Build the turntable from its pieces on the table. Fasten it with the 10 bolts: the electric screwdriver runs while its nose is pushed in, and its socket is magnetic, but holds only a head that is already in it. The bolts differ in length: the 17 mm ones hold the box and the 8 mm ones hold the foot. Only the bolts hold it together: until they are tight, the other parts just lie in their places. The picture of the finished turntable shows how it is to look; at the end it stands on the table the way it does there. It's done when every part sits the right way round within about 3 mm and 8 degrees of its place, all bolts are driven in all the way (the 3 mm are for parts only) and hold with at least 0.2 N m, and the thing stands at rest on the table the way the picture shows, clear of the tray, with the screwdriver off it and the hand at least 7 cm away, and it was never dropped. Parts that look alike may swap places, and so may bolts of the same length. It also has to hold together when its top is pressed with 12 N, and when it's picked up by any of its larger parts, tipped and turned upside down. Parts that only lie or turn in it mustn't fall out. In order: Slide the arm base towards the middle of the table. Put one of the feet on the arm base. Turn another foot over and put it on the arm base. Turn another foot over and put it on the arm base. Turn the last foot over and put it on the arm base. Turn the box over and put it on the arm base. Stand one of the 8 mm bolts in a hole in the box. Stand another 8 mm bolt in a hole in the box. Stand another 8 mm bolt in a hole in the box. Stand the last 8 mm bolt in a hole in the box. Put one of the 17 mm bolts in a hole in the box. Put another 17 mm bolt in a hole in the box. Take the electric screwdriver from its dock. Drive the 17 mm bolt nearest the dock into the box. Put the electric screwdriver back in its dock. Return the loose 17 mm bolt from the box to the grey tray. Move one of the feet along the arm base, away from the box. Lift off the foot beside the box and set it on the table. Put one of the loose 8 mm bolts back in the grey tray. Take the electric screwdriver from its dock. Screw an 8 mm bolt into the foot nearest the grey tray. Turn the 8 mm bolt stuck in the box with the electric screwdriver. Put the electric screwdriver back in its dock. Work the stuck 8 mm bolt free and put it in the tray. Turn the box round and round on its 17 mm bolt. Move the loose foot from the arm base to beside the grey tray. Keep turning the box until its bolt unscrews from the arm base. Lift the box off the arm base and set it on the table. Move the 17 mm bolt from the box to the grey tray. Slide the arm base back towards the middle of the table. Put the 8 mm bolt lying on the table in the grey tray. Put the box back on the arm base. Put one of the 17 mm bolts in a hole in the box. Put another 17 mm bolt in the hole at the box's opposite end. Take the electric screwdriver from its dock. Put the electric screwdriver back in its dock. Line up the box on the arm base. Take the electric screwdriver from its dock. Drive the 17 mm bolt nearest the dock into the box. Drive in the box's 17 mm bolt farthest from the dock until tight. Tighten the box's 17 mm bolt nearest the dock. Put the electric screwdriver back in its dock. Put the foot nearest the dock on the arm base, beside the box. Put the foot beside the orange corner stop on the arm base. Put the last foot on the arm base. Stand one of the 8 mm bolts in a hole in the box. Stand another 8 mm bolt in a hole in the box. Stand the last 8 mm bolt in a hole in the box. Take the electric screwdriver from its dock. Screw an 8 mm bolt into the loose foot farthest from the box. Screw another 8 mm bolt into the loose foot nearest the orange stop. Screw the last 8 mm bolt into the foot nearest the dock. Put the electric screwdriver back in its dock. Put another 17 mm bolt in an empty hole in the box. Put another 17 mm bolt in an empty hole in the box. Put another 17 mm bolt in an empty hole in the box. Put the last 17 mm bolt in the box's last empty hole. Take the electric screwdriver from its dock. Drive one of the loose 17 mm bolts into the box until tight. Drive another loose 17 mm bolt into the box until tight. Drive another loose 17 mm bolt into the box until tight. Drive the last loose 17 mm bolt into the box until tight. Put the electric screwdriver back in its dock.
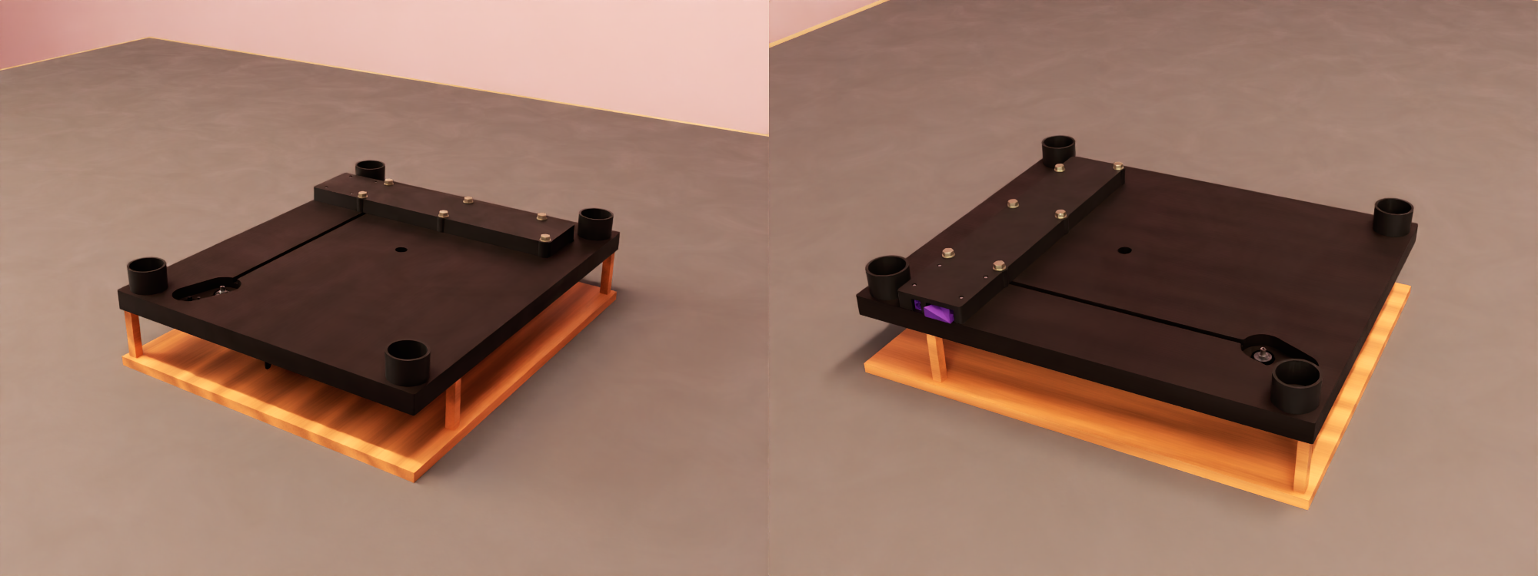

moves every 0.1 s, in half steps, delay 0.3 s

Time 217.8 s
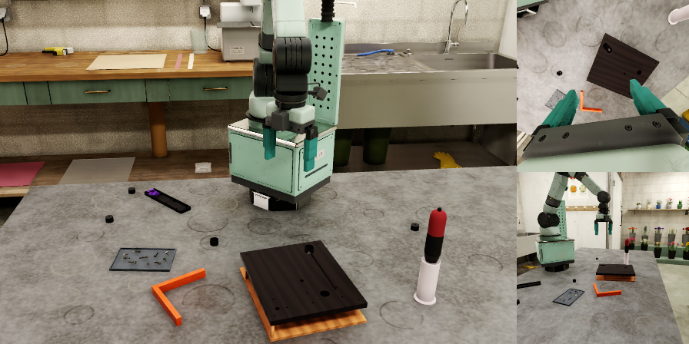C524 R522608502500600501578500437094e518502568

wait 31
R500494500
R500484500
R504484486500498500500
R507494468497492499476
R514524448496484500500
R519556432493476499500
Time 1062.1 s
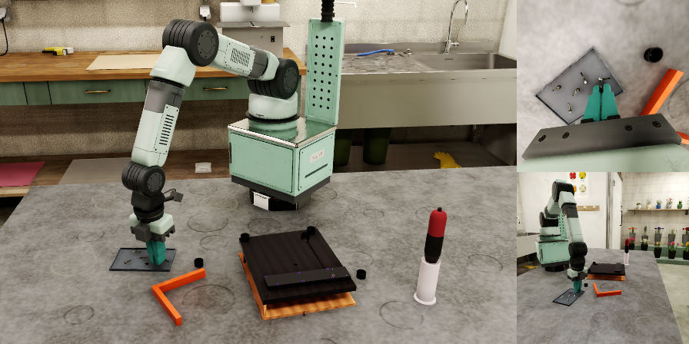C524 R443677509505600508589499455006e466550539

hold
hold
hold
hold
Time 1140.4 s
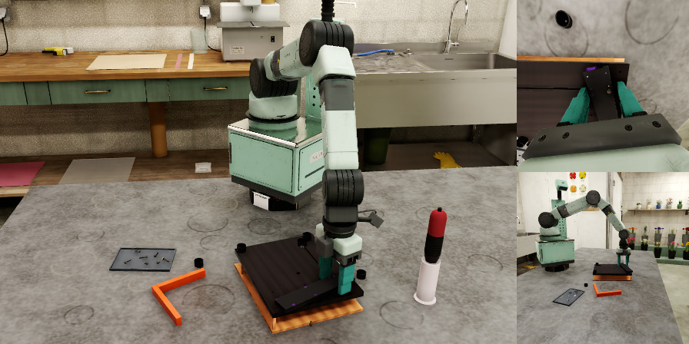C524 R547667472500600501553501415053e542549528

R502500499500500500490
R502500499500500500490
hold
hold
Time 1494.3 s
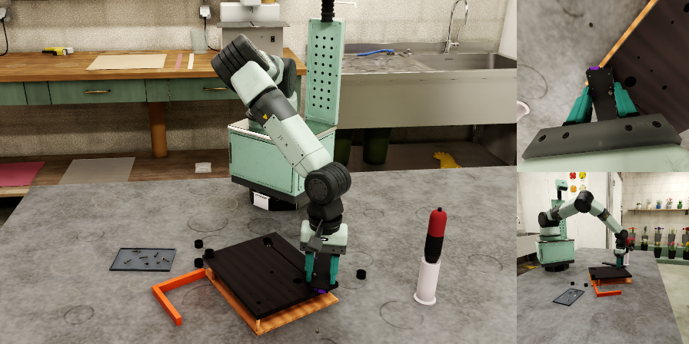C524 R540666476499600501400499506041e495558522

R499498503500470500500e487508501
R499498503500480500500
R498498501500488500500
hold
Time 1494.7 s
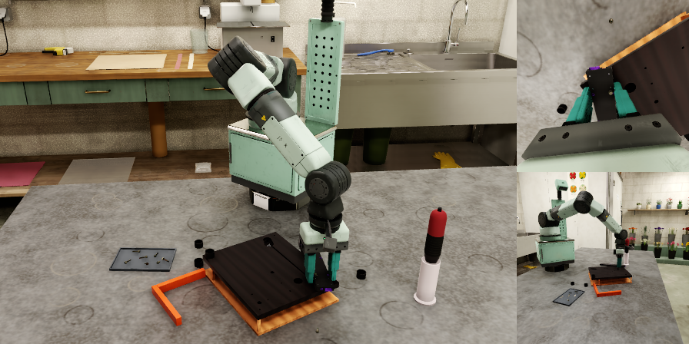C524 R540666477499600501403499476041e493560523

hold
hold
hold
hold
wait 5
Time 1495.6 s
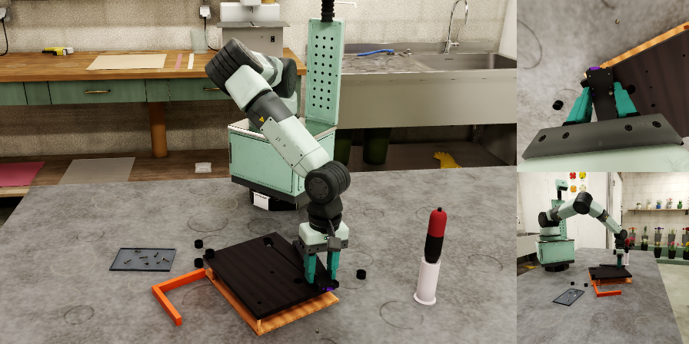C524 R539666477499600501404499472041e492560523

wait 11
R500498500500500500514
hold
hold
hold
hold
R501494502
R500484500
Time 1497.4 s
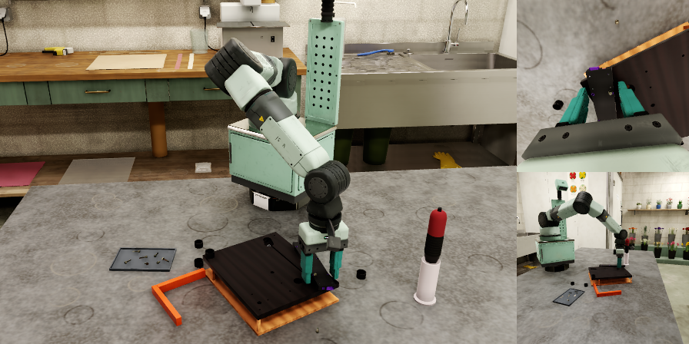C524 R539666477499600501404499472055e492560523

R500480500
R499482498
R500488500500514500500
R499494498500530500500
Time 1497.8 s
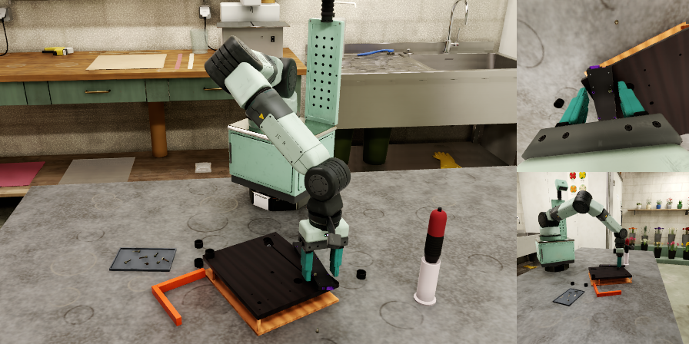C524 R539664477499600501404499472055e492558523

R500500500500554500500
R500500500500576500500
R500500500500594500500
R502500499500602500500
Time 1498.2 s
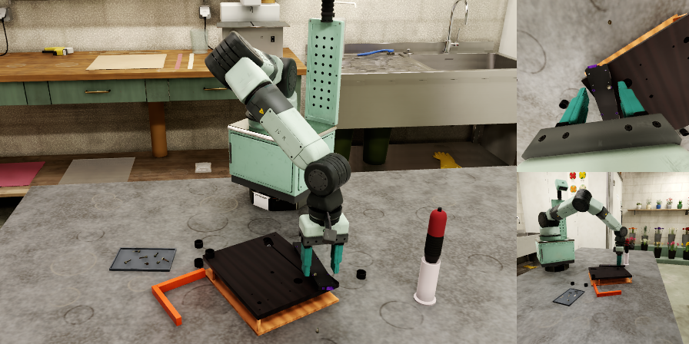C524 R539662477499600501400499492055e493556524

R500500500500604500500
R500500500500606500500
R500500500500608500500
R502500499500606500500e524484502
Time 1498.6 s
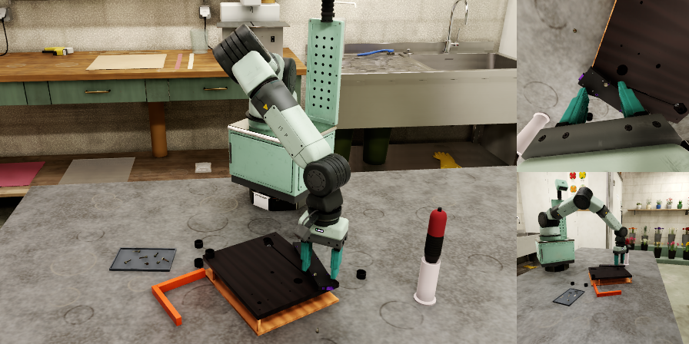C524 R539662477500600502425499566055e498552524

R500500500500608500500
R498500501500606500500
R501498502500608500500
R500498500500608500500
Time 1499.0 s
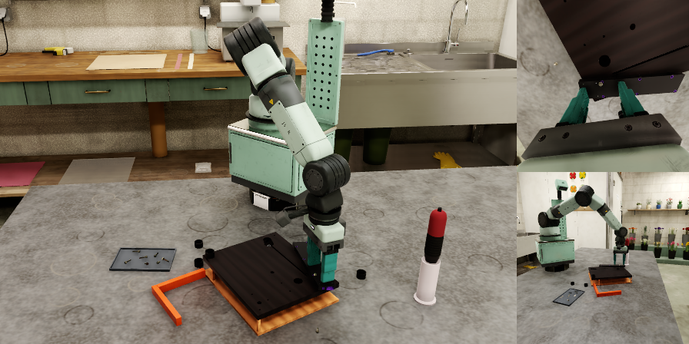C524 R539662477500600501492499600055e503548525

R500500500500608500500
R500500500500608500500
R500500500500606500500
R500500500500604500500
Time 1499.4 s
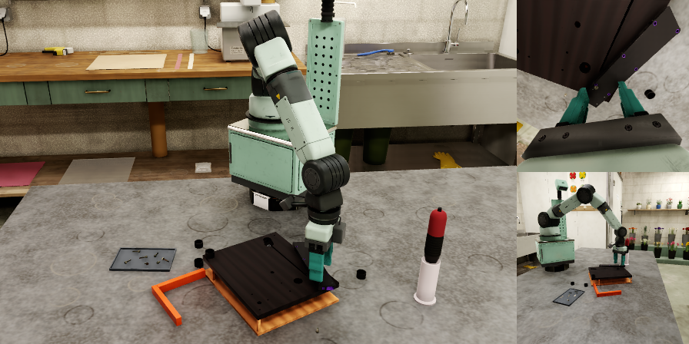C524 R539662477501600500564499577055e511544526

R500500500500606500500
R500500500500606500500
R500500500500606500500
R500500500500608500500
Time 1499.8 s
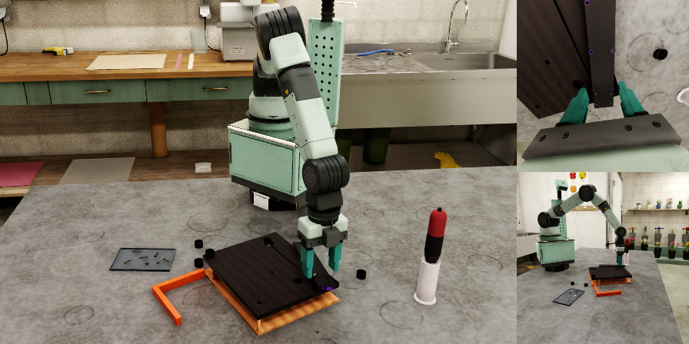C524 R539662477500600500599500511055e519542527

R500500500500608500500
R500500500500608500500
R500500500500604500500
R500500500500606500500
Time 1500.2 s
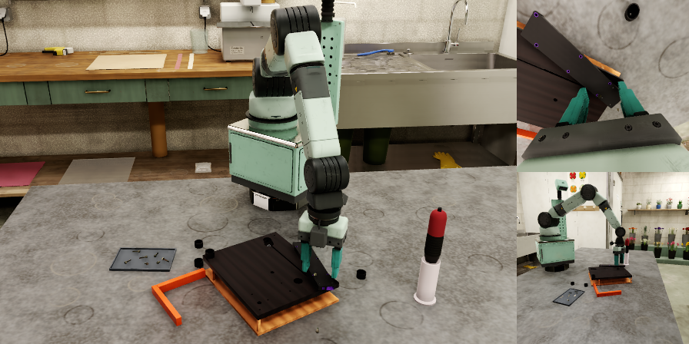C524 R539662477500600500584500446055e527541528

R500500500500608500500
R500500500500608500500
R500500500500608500500
R500500500500608500500e531506506
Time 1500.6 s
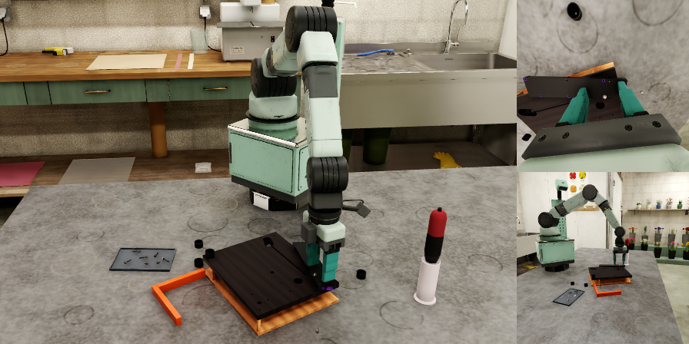C524 R540662477500600500514500401055e536541530

R498500501500606500500
R497500499500606500500
R500500500500600500500
R500500500500592500500
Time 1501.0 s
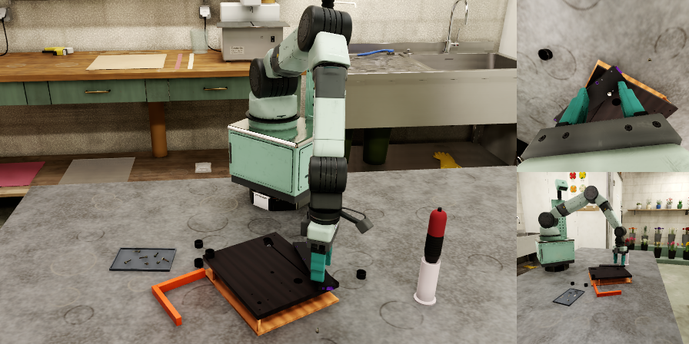C524 R539662477500600501442500419055e542542531

R500500500500570500500
R500502500500550500500
R500502500500528500500
hold
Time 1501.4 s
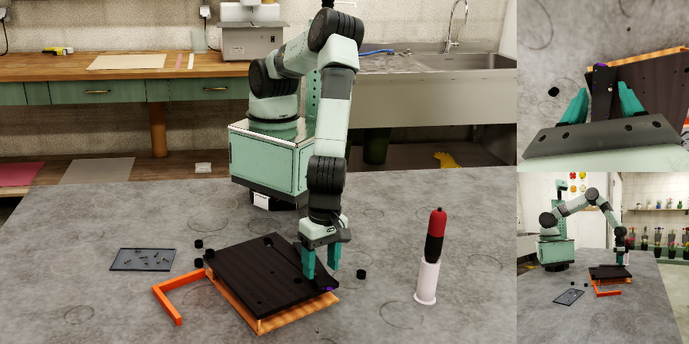C524 R539662477500600501408500461055e549544533

hold
hold
hold
hold
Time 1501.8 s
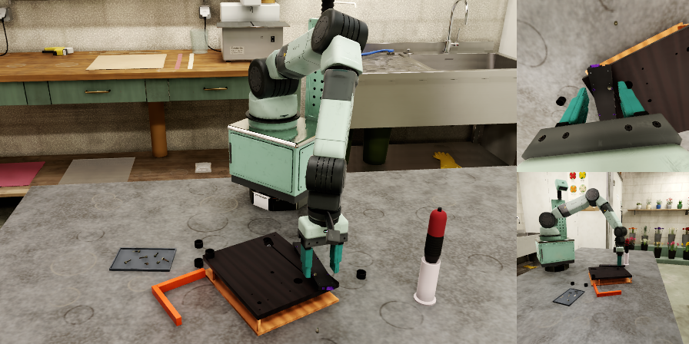C524 R539662477500600501404500472055e550545533

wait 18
R500500500501500502497
R500508500501502502500
R500516500
R499518498500502500500
R499514498
R500510500
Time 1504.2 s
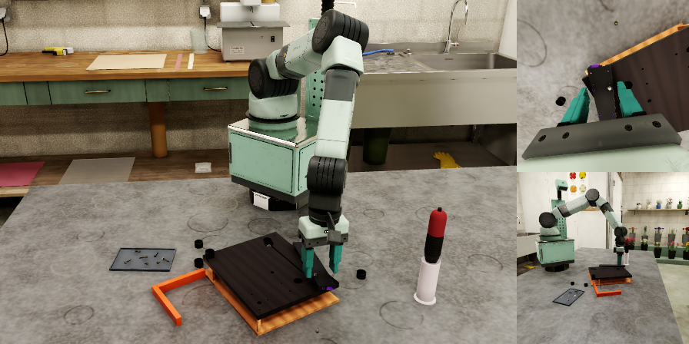C524 R539664477499600502404500473052e550546532

R500506500
hold
hold
R500500500499500498460
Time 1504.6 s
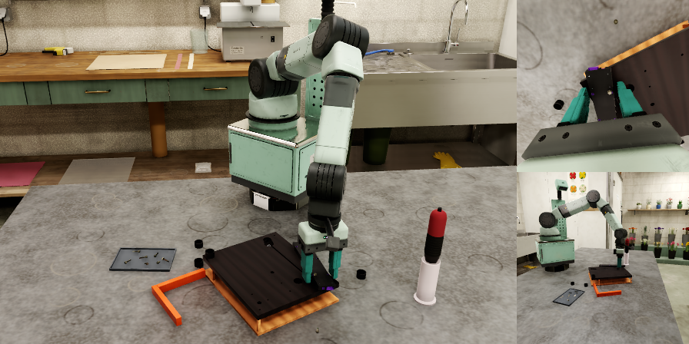C524 R539666477499600502404500473052e550548531

R500500500500500500460
R500500500500500500460
hold
R497500499500500500460
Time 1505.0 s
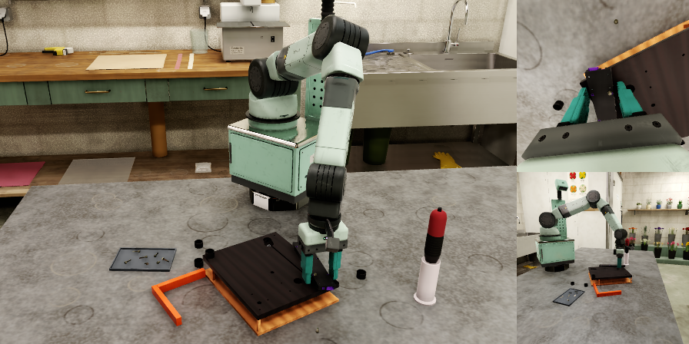C524 R539666477500600501404500474052e550548531

hold
hold
hold
hold
hold
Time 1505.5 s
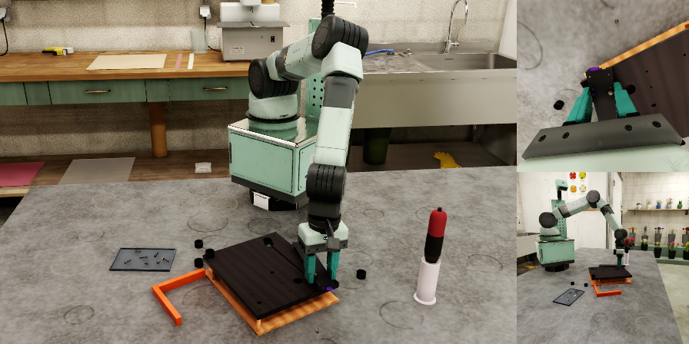C524 R539666477500600502404500473041e550548531

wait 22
R497498499
R497496499
R497494499
hold
hold
hold
hold
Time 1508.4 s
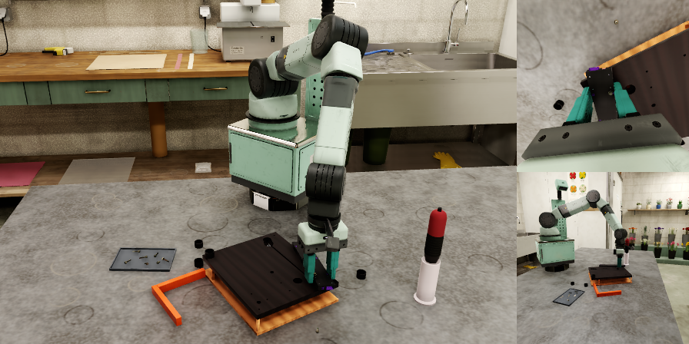C524 R539666477500600502404500473041e550548531

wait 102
R500498500
R500500500
R500502500
hold
hold
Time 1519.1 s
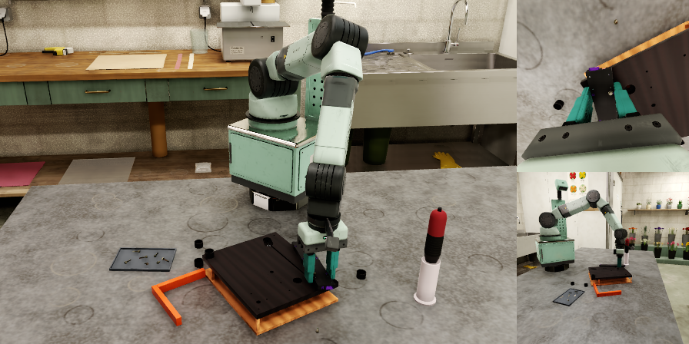C524 R539666477500600502404500473041e550548531

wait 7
R498498501498494501500
R499498503498486501500
R497498504500476500500
R497498504500468500500
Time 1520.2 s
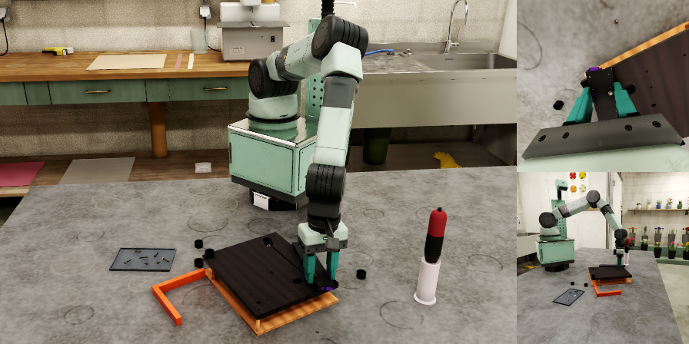C524 R539666477500600501404500471041e550548531

R495498503500460500500
R496498505500454500500
R495498503498450501500
R495498503498450501500
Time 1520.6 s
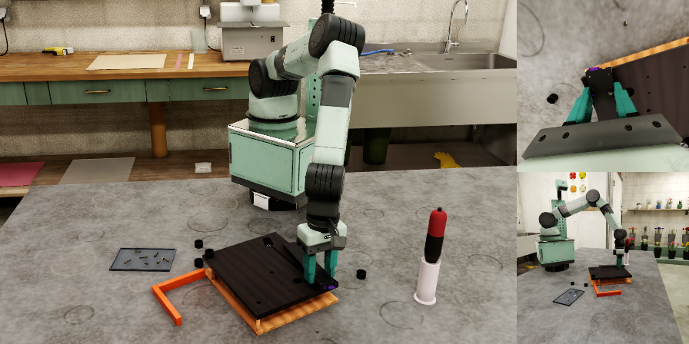C524 R539666478500600501412501452041e547546531

R495498503500450500500
R494498501500450500500
R495498503500450500500
R497500502500450500500
